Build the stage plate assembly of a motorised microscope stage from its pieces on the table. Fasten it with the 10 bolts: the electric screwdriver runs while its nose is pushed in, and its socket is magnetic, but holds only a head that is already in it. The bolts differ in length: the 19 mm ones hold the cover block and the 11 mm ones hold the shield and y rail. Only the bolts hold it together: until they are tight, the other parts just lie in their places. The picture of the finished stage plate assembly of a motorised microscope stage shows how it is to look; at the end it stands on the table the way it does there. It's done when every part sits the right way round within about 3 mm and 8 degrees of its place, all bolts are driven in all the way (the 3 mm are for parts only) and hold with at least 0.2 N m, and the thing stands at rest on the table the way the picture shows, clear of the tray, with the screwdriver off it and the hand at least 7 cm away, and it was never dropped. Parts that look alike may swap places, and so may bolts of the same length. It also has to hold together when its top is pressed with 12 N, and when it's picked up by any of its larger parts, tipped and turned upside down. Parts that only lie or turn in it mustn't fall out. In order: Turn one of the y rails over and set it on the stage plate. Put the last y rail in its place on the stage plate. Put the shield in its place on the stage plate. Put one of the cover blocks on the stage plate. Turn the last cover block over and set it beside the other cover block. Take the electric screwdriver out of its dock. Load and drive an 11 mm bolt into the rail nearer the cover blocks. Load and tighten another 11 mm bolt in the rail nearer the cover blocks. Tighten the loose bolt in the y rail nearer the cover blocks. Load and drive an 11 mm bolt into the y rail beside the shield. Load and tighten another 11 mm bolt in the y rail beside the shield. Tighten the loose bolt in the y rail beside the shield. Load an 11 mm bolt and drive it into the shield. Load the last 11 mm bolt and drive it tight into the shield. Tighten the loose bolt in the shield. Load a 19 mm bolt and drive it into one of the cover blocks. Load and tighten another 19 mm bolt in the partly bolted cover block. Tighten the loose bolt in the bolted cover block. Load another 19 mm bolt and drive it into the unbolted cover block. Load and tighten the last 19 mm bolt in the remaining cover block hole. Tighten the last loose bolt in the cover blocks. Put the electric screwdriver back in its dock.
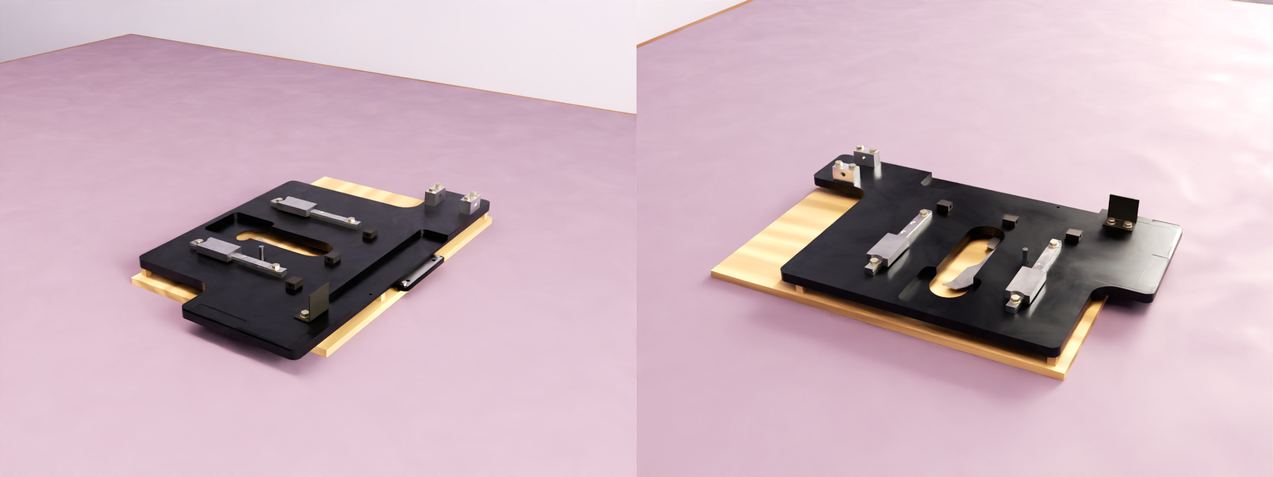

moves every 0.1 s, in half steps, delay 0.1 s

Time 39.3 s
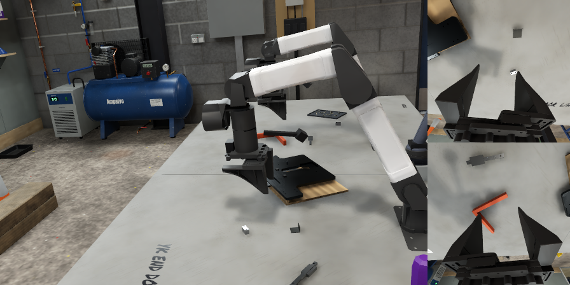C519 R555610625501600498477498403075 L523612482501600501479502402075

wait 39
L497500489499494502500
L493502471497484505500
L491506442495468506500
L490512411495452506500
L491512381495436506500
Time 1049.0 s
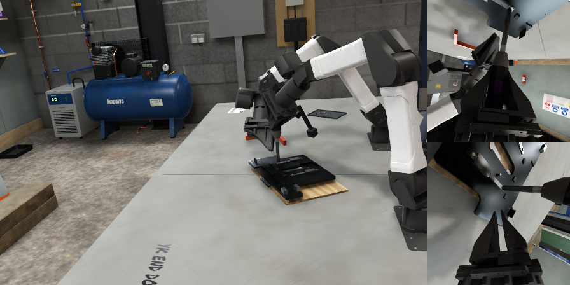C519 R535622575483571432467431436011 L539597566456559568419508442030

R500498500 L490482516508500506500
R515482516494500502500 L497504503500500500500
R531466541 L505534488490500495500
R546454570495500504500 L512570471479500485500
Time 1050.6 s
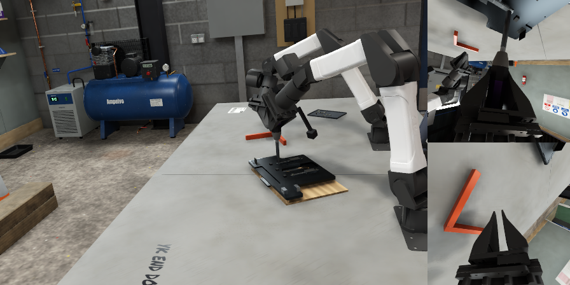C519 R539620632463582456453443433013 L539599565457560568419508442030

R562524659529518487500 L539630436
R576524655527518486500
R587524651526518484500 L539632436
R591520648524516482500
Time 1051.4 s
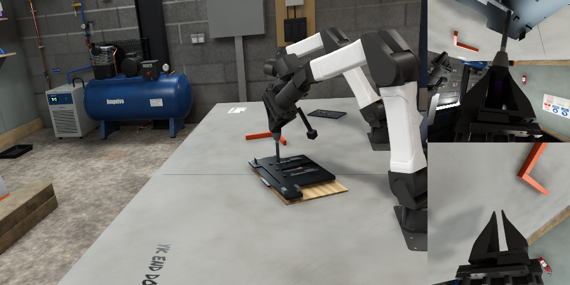C519 R557622675463592485435463434013 L540600565457560568419508442030

R626514621518516476500
R634512612515516475500
R640510604515516475500
R644508597513516473500
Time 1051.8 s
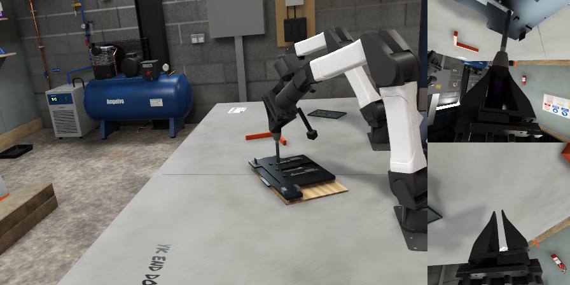C519 R573622692468595498426474438013 L540600565457560568419508442030

R646508588511514474500
R650510580511514474500
R647512573508514472500 L534608446462500478500
R644512561506512473500 L522560468478500488500
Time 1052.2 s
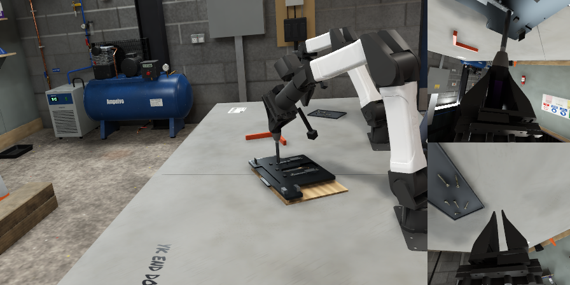C519 R591621706477597507418485445013 L539600565457560568419508441030

R628522549503510476500 L510514491493500498500
R600546535501506481500 L502476506506500505500
R573566520497502484500 L496454514513500509500
R545578511 L494456514513500509500
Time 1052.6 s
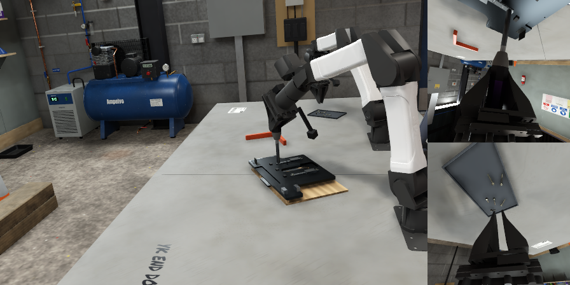C519 R610622714487598513413495451013 L540598565456559568419508441030

R525582505498498492500
R514574504
R508556506
hold
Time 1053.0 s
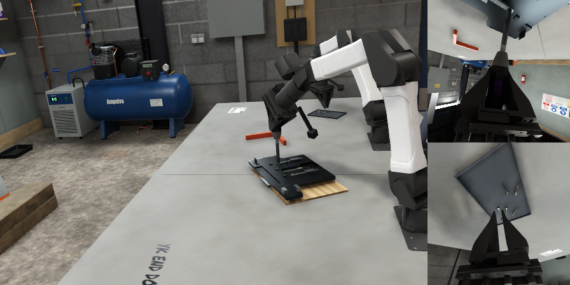C519 R615629714490599511412497452013 L540598566456558568419508441030

R505530509
hold
R507526502
hold
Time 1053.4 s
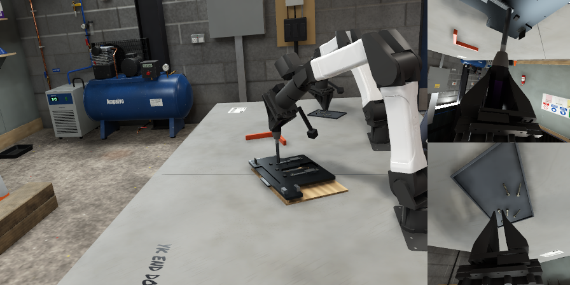C519 R614631715490599513412498452013 L540598566456558568419508441030

R508524500496498495500
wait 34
R506522498
hold
hold
hold
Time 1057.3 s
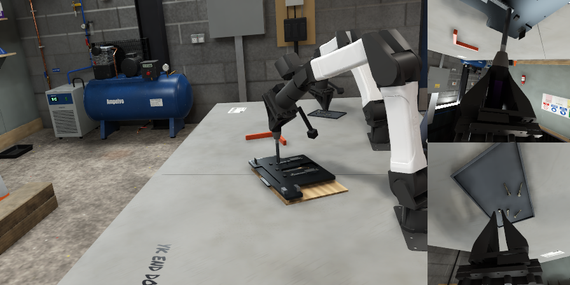C519 R614631715490599513412498452013 L540598566456558568419508441030

hold
L494462514
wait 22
R504522499
R494528495496500499500
R487532491495502504500
R485534492
R485536492
R483534493
R482532497495502504500
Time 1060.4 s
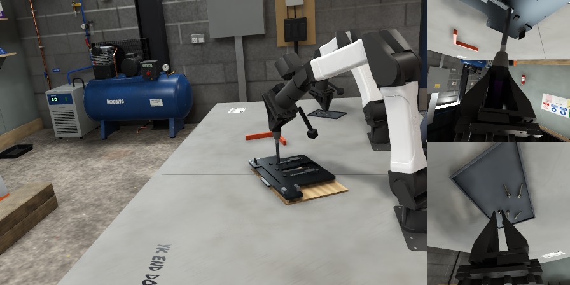C519 R614632715490599513412497452013 L540598566456558568419508441030

hold
hold
hold
hold
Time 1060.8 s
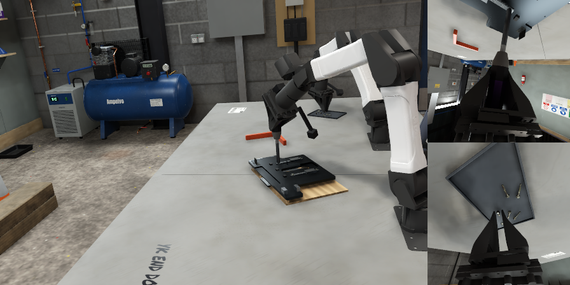C519 R613633715490599513412497452013 L540598566456558568419508441030

hold
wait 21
R489522497497502503496
hold
R489522497497500503497
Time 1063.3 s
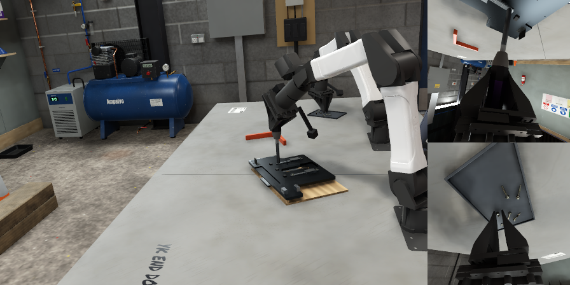C519 R613634715490599512412497452008 L540598566456558568419508441030

hold
R490522495
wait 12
R492518494496502501500
R498486499500510500500
R506452505504520501500
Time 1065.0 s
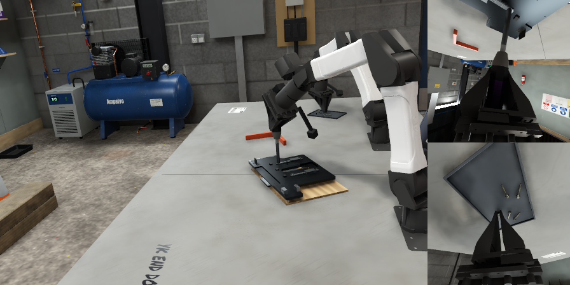C519 R613634715489599513412497453006 L540598566456558568419508441030

R507442502504534499500
R508442498504546499500
R503448497502554499500
R504458493500560500500
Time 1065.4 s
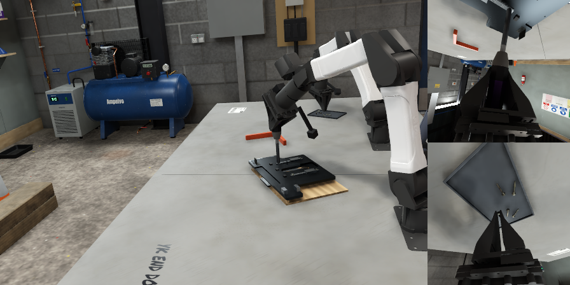C519 R613631715491599513407497462006 L540598566456558568419508441030

R503464491498564501500
R504468493498568499500
R505468494499568498500
R503468497501570498500
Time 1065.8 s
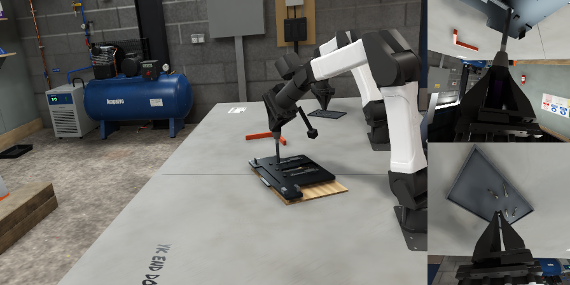C519 R612631713494599511401496486006 L540598566456558568419508441030

R502468499501570498500
R502468499501570498500
R502468501501570498500
R504468501501570498500
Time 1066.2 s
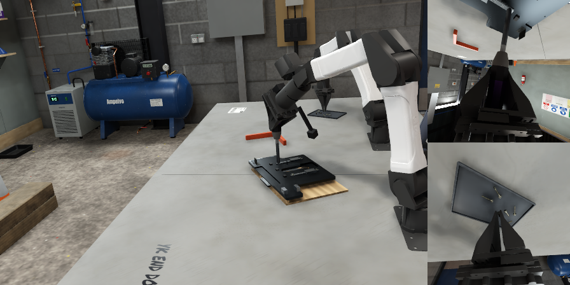C519 R612631712498600510401497514006 L540598566456558568419508441030

R506474498501570496500
R507480494501570496500
R507482496500568494500
R507482496500568494500
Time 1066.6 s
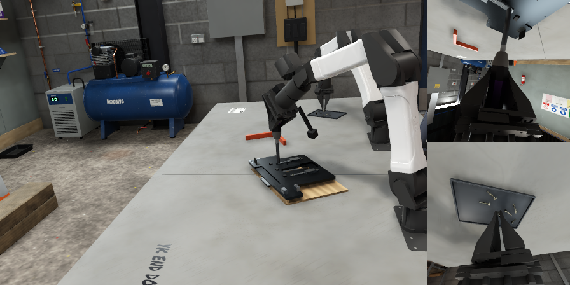C519 R611631711501600508409498540006 L540598566456558568419508441030

R509482495500568494500
R510480499500570494500
R511480503503570495500
R512478507503570495500
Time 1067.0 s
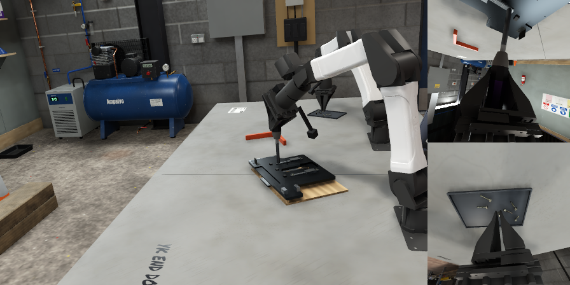C519 R611631712505600506423500563006 L540598566456558568419508441030

R513476509505570494500
R515476508504570493500
R516476510506570492500
R518476511506568492500
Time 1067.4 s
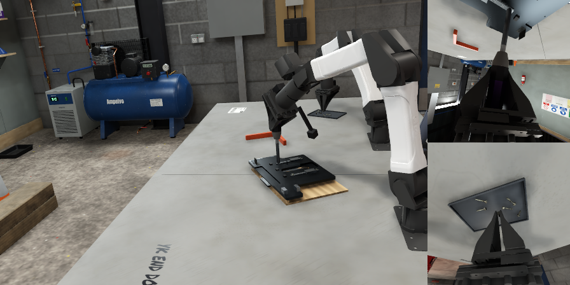C519 R611631713508600504443501582006 L540598566456558568419508441030

R519476513506568492500
R521476515508568491500
R523478514508568491500
R523482514507568489500
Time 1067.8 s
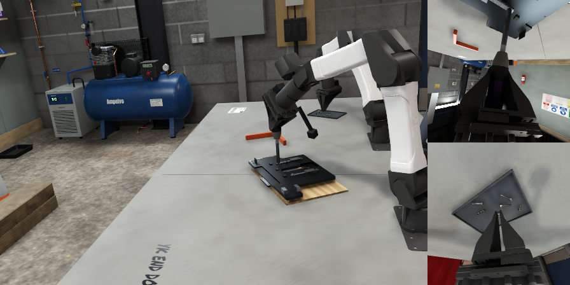C519 R612631714512599502467502594006 L540598566456558568419508441030

R524488511505564490500
R523496508503556491500
R521514508502544491500
R519534509500534492500
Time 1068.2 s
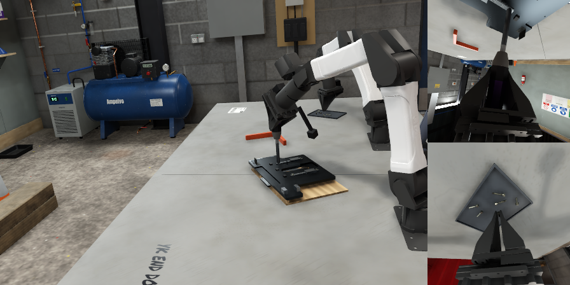C519 R613631715515599500491501600006 L540598566456558568419508441030

R516540506
R513542502
R512542498
R510540497
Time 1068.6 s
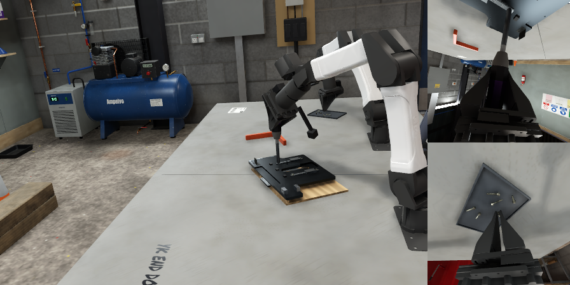C519 R614632716516599500501500600006 L540598566456558568419508441030

R508534498
hold
hold
hold
hold
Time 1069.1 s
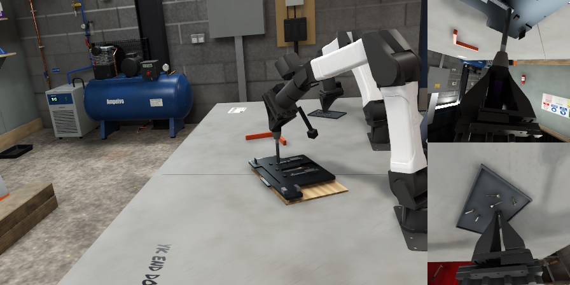C519 R614634716516599499502500600006 L540598566456558568419508441030

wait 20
R505526496495502497500
R501524498495500497500
R499524496494500500500
hold
R501526496494500500503
hold
hold
hold
hold
hold
R501524496494500500505
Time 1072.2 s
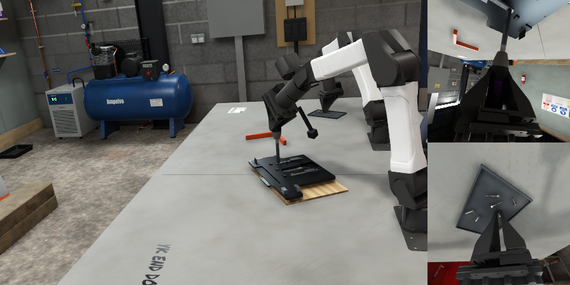C519 R614634716516599499502501600008 L540598566456558568419508441030

hold
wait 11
R499490502499500502500
R495444510505498509497
R499434511506498519500
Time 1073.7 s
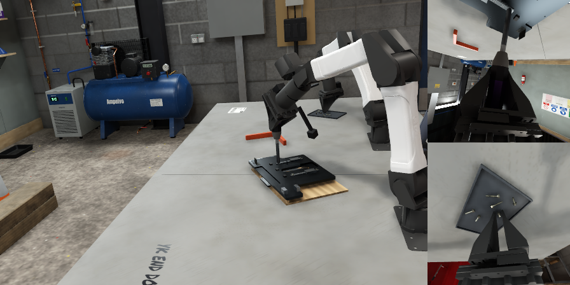C519 R614634716516599499502501600013 L540598566456558568419508441030

R507444508507498531500
R516462504506498534500
R518474499504498534500
hold
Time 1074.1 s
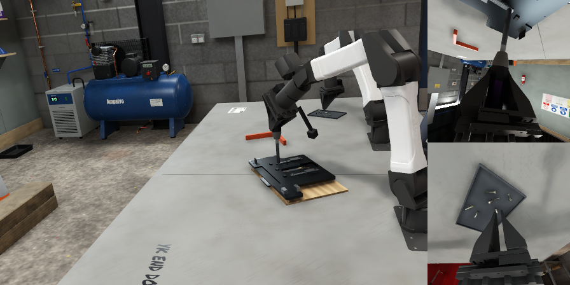C519 R615629718508600500503500600010 L540598566456558568420508441030

hold
R487480506
hold
R491480505
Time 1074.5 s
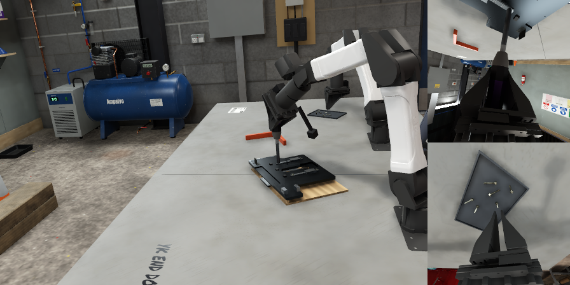C519 R617630717500600499503501600010 L540598566456558568419508441030

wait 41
R493484504
R490496503506500505500
R486504502505502503500
R488508502503504503500
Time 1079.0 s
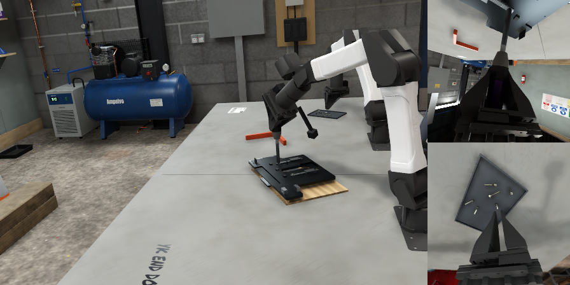C519 R616629717499600499502501600010 L540598566456558568419508441030

R488506502
R489496503507504502500
R489492505
R489492503507502504500
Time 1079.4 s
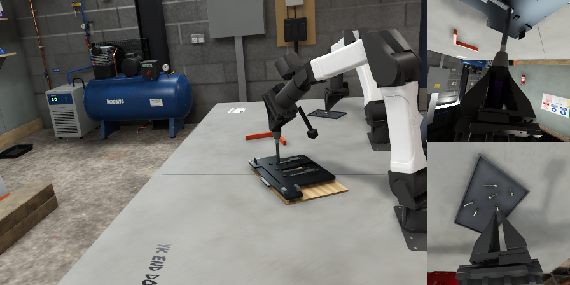C519 R616631717499600499503501600010 L540598566456558568420508441030

R489488503
hold
hold
hold
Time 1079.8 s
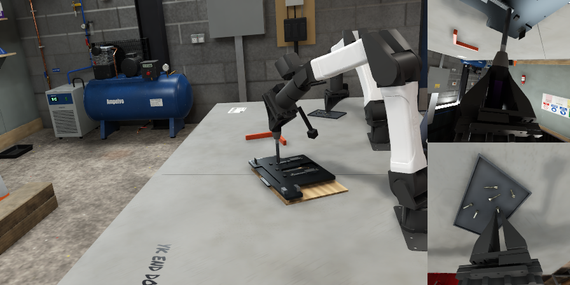C519 R616633716499600499504501600010 L540598566456558568420508441030

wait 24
R494494502502502501500
R499516496496500501500
R500526494494500500500
R500530494492500500497
hold
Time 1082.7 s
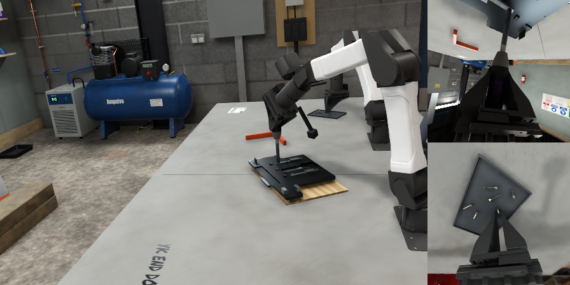C519 R616633716498600499504501600009 L540598566456558568420508441030

R498530494492500500497
hold
hold
hold
hold
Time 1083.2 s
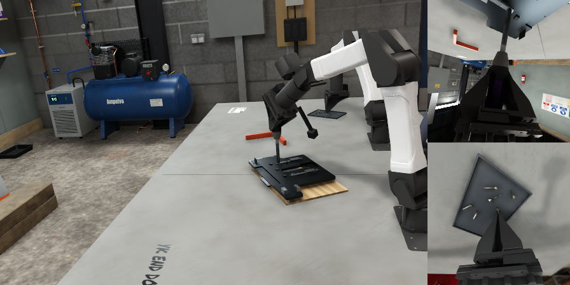C519 R616634716498600499504501600001 L540598566456558568420508441030

R498526494494500500505
hold
hold
hold
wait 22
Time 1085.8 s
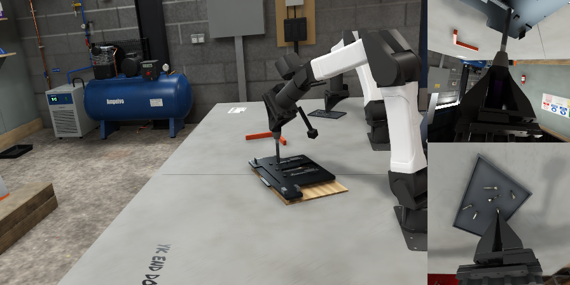C519 R616634716499600499504501600002 L540598566456558568419508441030

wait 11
R498524494 L494460514513502509500
R498486499500500500500 L496430516516502510500
R495440504507500502500 L498392515521502513500
R475406495508494506500 L504354522527498513500
R449380482510488512500 L513316529537492512500
R418376464512480517500 L526276546555486510500
R387388442509472524500 L541252559576482509500
R370404422507466529500 L557248558586478501500
